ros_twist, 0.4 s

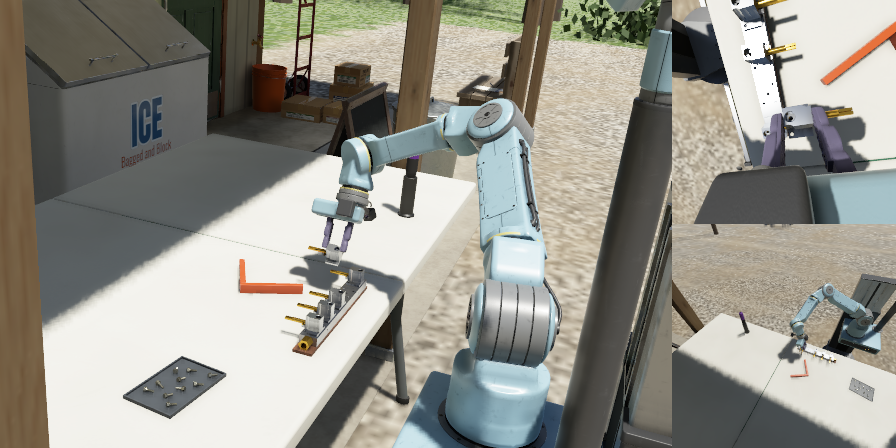R 450 -355 113, 0 44 -90, 100 2 1, 28. Base. Camera -12 1024 720, 31 -88 -36, -93 -36 9

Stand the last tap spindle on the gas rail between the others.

twist: {linear: {x: -0.071, y: 0.032, z: -0.047}, angular: {x: 0.81, y: 0.02, z: 0.00}}
gripper: {position: 0.000}
cmd_vel: {linear: {x: 0.000, y: 0.000}, angular: {z: 0.000}}
